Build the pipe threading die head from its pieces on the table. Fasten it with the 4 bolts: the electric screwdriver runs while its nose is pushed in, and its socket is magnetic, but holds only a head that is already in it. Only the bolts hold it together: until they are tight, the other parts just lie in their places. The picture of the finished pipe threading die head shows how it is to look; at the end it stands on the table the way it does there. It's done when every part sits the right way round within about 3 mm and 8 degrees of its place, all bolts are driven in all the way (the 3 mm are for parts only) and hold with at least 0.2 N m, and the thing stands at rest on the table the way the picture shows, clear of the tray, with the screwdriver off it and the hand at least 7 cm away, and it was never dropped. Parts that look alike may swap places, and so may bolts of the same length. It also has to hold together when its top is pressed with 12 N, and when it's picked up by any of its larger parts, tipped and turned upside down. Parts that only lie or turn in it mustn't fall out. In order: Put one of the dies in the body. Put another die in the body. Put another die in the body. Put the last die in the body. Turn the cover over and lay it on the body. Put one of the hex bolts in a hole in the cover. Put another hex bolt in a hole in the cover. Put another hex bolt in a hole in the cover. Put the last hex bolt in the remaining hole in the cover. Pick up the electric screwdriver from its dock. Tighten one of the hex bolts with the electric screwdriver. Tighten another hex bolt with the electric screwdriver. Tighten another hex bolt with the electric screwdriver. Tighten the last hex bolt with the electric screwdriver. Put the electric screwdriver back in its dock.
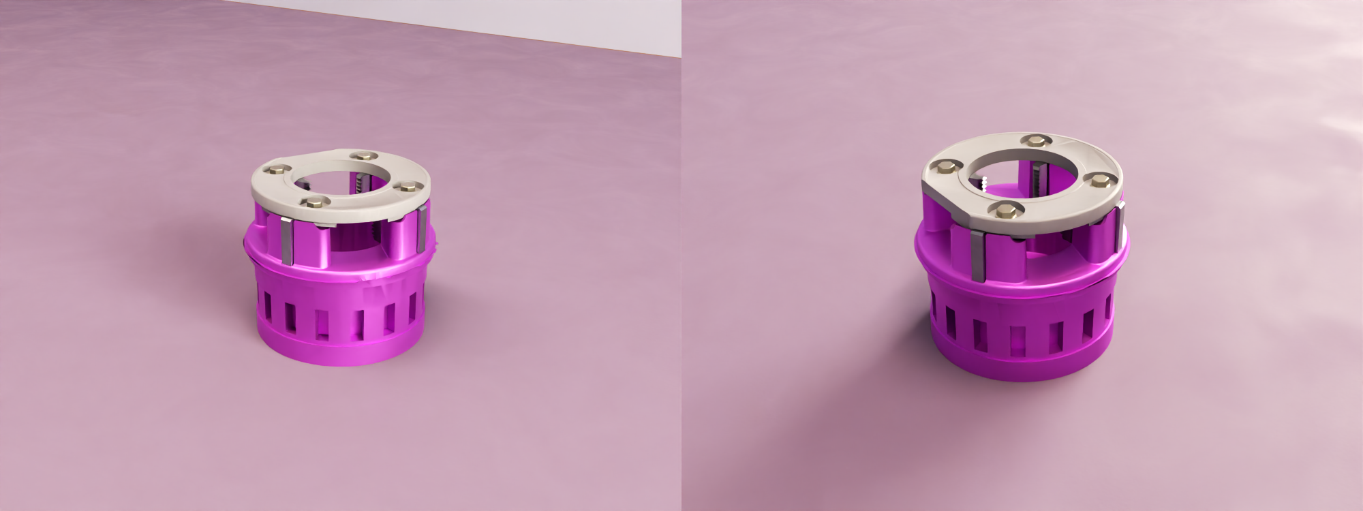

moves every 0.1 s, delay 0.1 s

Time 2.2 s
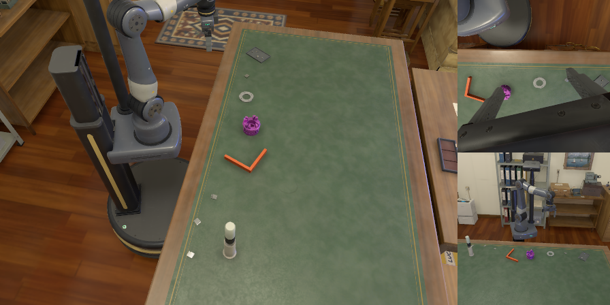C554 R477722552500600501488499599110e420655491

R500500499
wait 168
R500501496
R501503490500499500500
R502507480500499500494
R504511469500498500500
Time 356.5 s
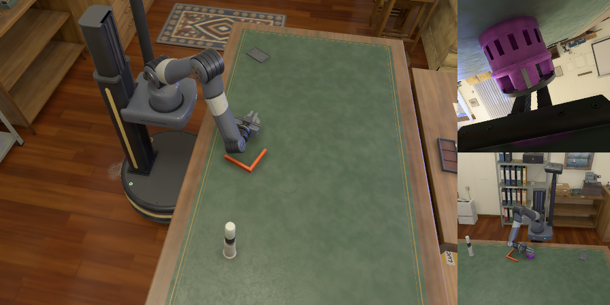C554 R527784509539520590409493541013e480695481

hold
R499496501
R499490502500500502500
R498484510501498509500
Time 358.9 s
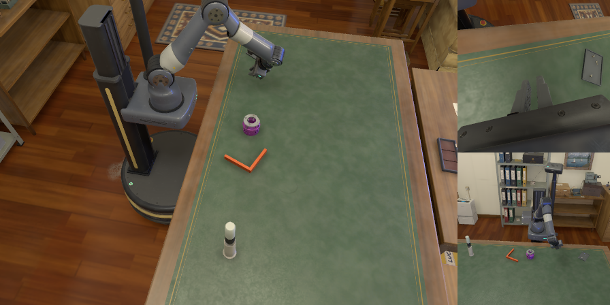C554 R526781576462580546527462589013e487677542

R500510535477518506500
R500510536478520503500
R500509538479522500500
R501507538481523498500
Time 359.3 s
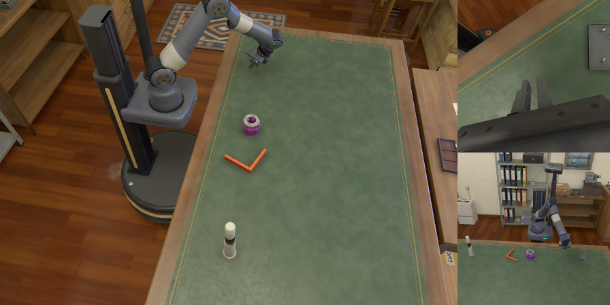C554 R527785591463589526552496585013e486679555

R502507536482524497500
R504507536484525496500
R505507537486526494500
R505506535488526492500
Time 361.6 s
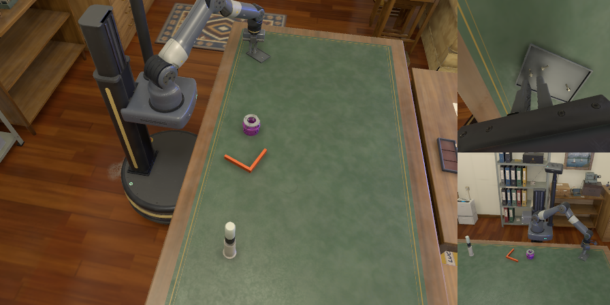C554 R533800636499600500599501489013e482694587

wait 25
R499501501500500499500
R499503502
R499504501
R499503501
R499503500
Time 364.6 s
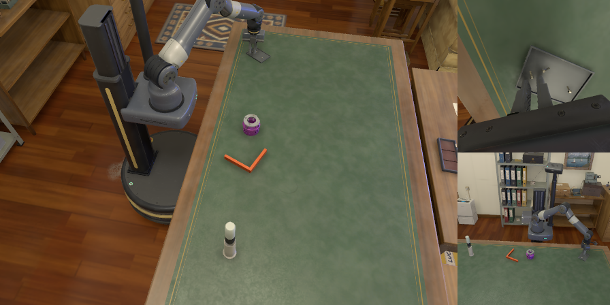C554 R533801637500600500599500489013e482695588

R499503500
R499503499
R499503500
R499499499
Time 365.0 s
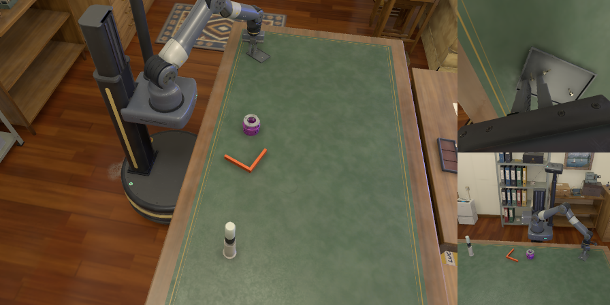C554 R532802637500600500599500489013e482696588

hold
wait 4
R500499500500500500487
hold
hold
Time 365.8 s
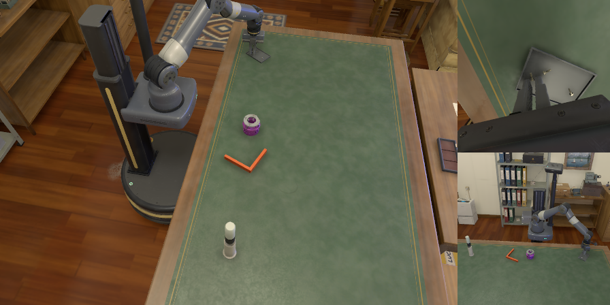C554 R533802637500600500599500489006e482696588

hold
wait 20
R499496499
R498490499
R497485490498500500500
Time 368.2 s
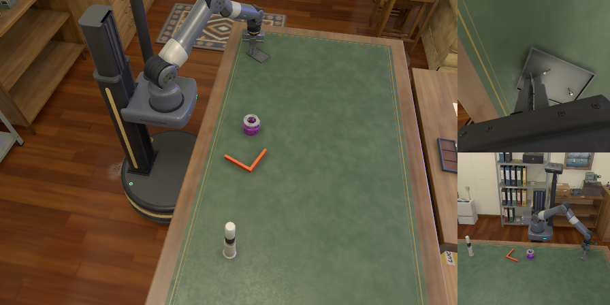C554 R532801637500600499599500489006e482695588

R496482476494500500500
R495484463490501501500
R494490454487501501500
R495493451486501501500
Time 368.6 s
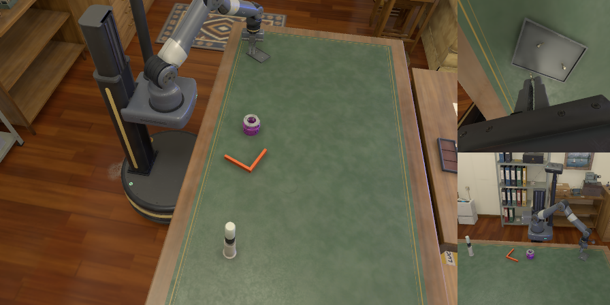C554 R530795625499599489599500488006e480690584

R497491450485502501500
R497491450485502501500
R496492448485502501500
R495492448485502502500
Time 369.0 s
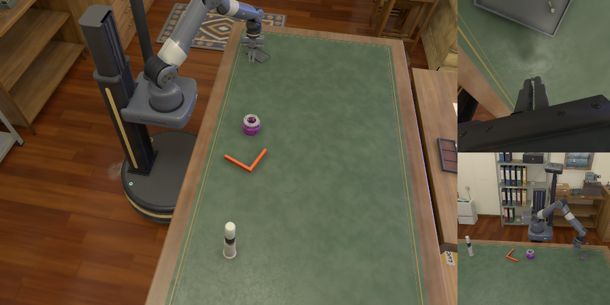C554 R529792604497595468599498486006e479685579

R495493448485502502500
R495494447485502502500
R496494446485502502500
R497493447485503502500
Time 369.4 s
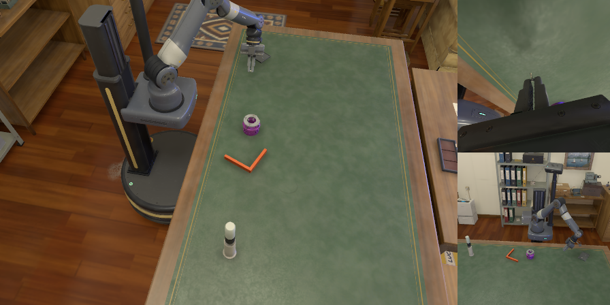C554 R527789581493586449599498484006e480682574

R496492449484503502500
R496491450484503502500
R495491451485504502500
R494491450485504503500
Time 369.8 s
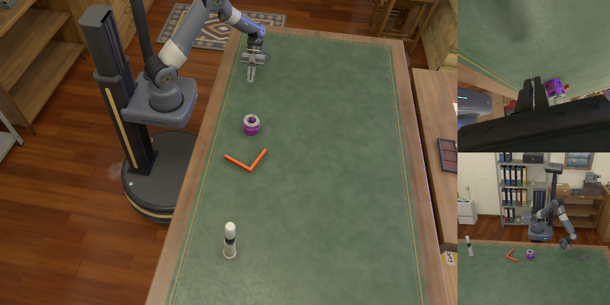C554 R525786559488572432598497479006e482682569

R493490450485504503500
R494490451485505503500
R495489451485505504500
R496490451485505504500
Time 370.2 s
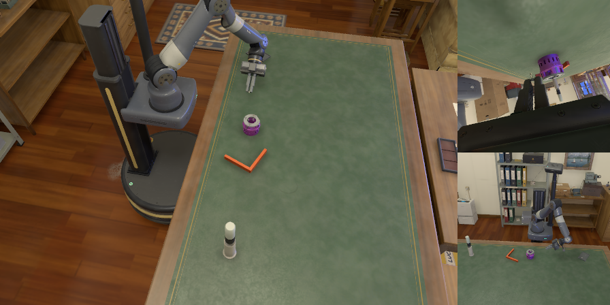C554 R523781538479554419596497473006e486683564

R496492452486505504500
R495493451486506504500
R494491449486506503500
R493494453487506503500
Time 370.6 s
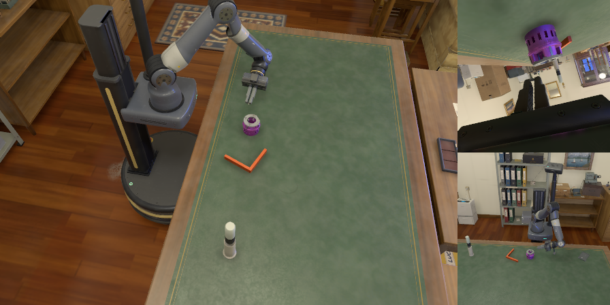C554 R521778516468534412594497465006e493686556

R492498460489505503500
R493504474493504502500
R496509490
R499508499499500500500
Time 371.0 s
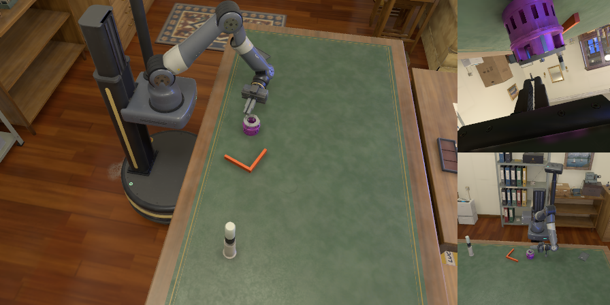C554 R518778502461521410591495459006e499691548

R499504501
hold
hold
hold
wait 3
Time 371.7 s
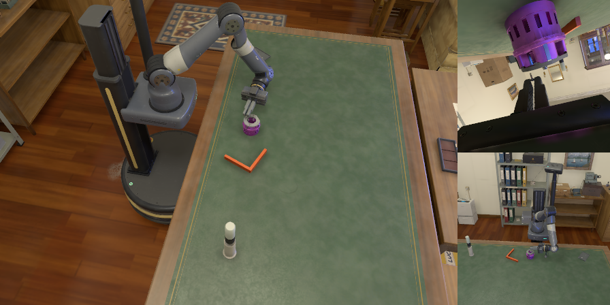C554 R518780502461521410591495460006e501693548

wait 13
R499502500502499502500
R499505500503499505500
R499505500
R500504500
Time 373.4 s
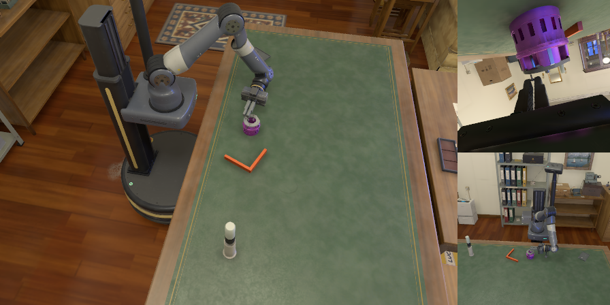C554 R518781502461521410592500460006e501694548

R500503499
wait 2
R499500500
hold
R499500501
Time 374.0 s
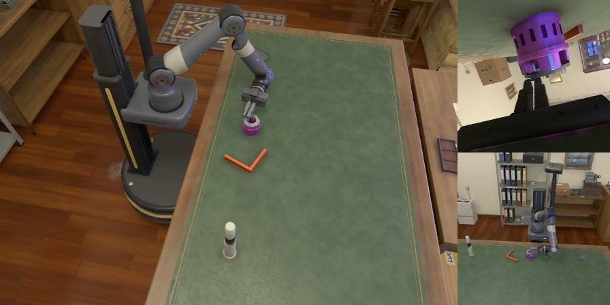C554 R518783502461521410592500460006e502695548

R498500500
hold
R498500498
R499500498
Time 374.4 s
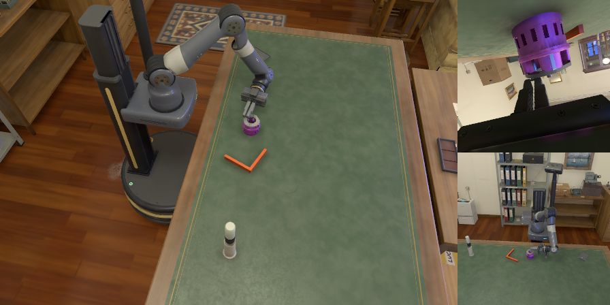C554 R518783502461521410592500460006e502695548

R500500498
R501500498
R501500499
R501501500
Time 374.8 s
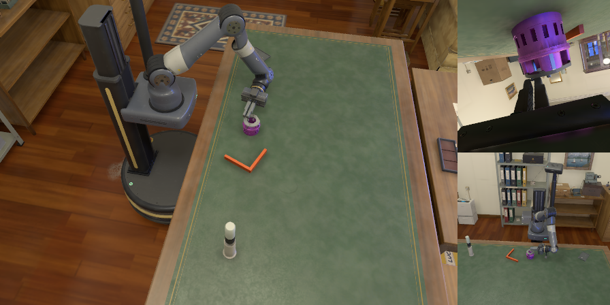C554 R518783502461521411592501460006e502695548

hold
R499500500
hold
R498500499
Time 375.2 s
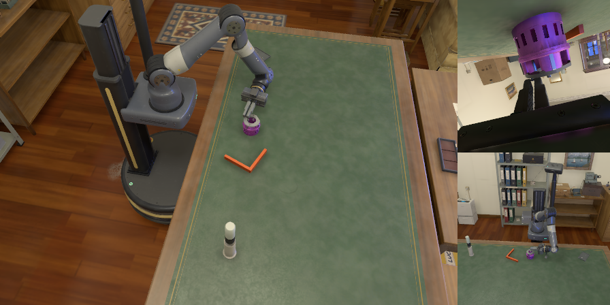C554 R518783503461521410592500460006e502695548

R499499497
R500500497
hold
R500501499
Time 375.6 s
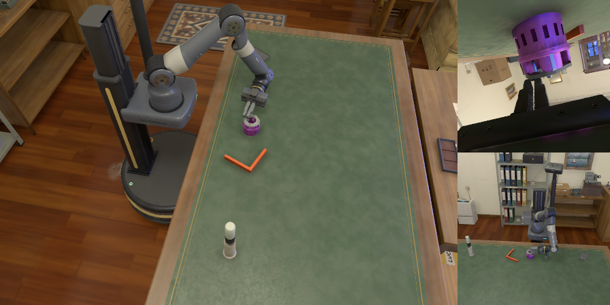C554 R518783502461521411592500460006e502695548

hold
hold
R500500499
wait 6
R500500499
hold
R500501499
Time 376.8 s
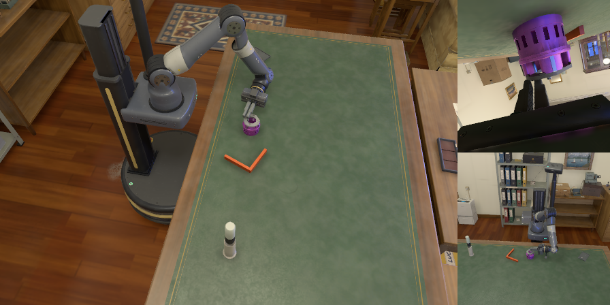C554 R518783502461521410592500460006e502695548

hold
R500501499
hold
R501500499
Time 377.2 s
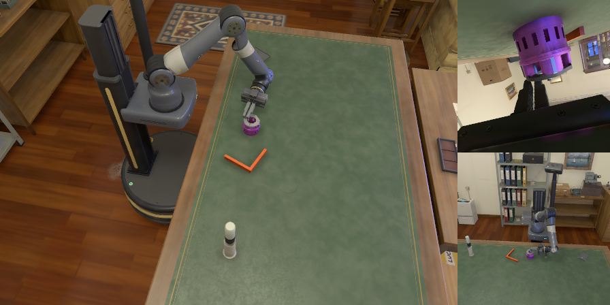C554 R518784502461521410592500460006e502696548

R501500499
R500501499
hold
hold
R500501499
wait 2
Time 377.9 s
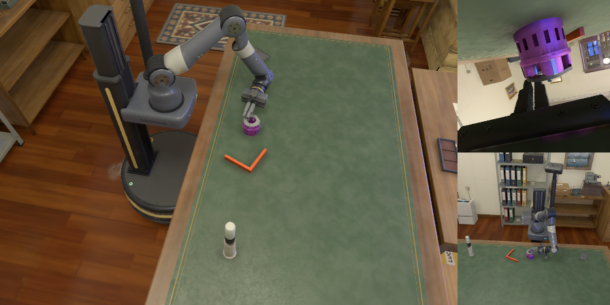C554 R518784503461521410592500460006e502696549

hold
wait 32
R500501498500499500514
R500501498500499500507
R499500499
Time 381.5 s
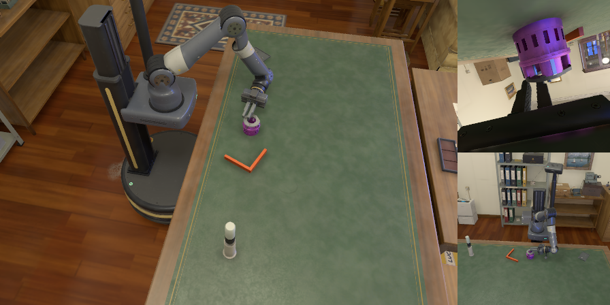C554 R518784502461520410592500461014e503696549

R499495500
R499488501502500501500
R500485507506497507500
R501487516511494514500
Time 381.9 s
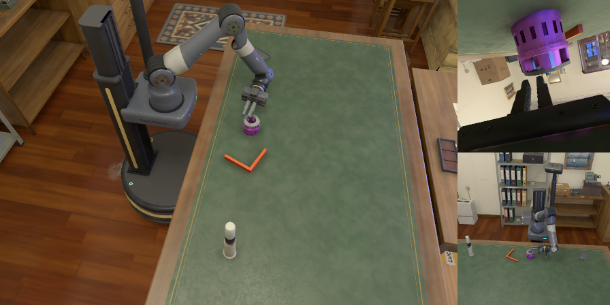C554 R518781503462522410592503461013e501694548

R502492523515491520500
R502497526516489522500
R503499527516487522500
R503498528517487523500
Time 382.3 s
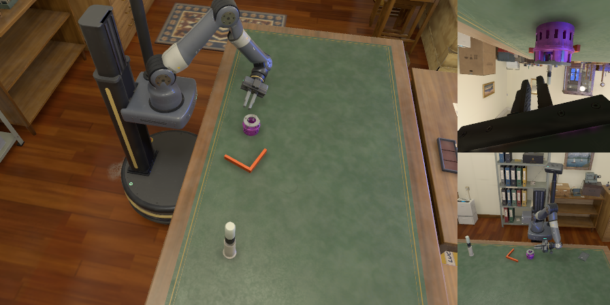C554 R519778513467531411591537480013e496688553

R504500529517486523500
R504501528516485522500
R504501527515485522500
R503500527515484522500
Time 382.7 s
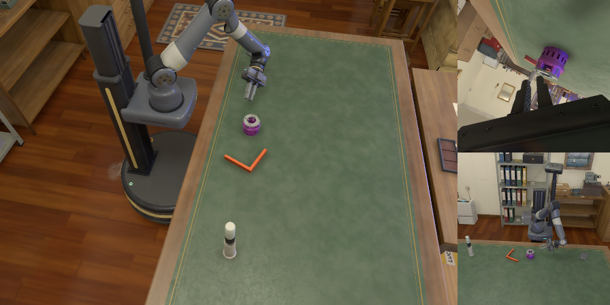C554 R521778526474544414573567512013e490684558

R503500527515483522500
R504500526514483521500
R504501527514482521500
R503502527514481520500
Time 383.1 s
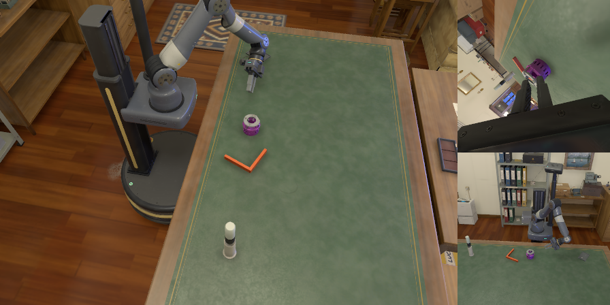C554 R523779539480555419541580544013e486682562

R503502528514480520500
R503502529513480519500
R503502528512479519500
R503502526512478519500
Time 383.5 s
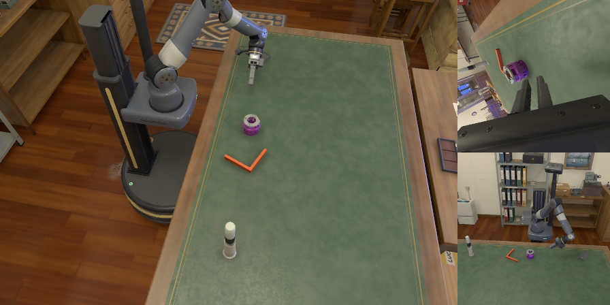C554 R525780552486566426500575566013e482680566

R503501526512478518500
R503501527512477518500
R502502527511477517500
R502502527511476517500
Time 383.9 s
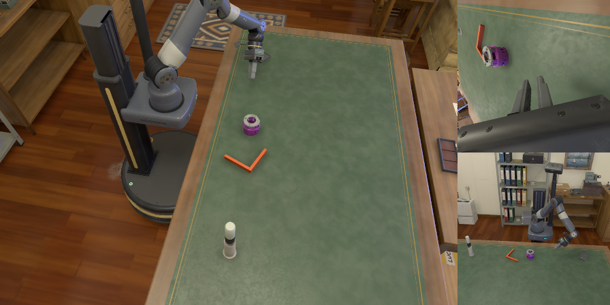C554 R526780563491575435458556571013e480679568

R503502527510476517500
R503502528510475516500
R504503529510475515500
R503503528510475514500
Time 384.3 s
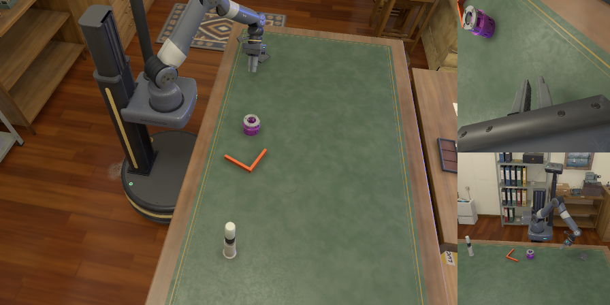C554 R528781576494583444423531555013e478679571

R503504529510473514500
R503505529509473513500
R503505528509473512500
R503504529509472512500
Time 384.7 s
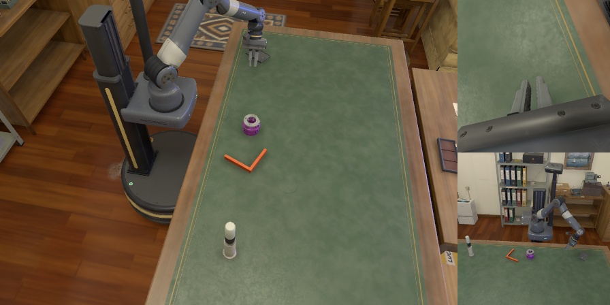C554 R530784589497589455403508522013e478681574

R502505528509473511500
R502506529509472511500
R502506530509471510500
R502505530508472509500
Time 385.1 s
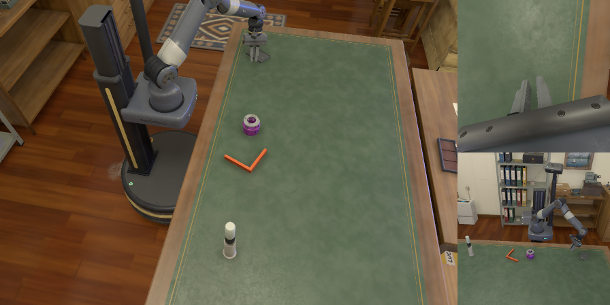C554 R531786602498594466402491480013e478683577

R502505529508471508500
R502505528508471508500
R501505528509470507500
R501507528509470506500
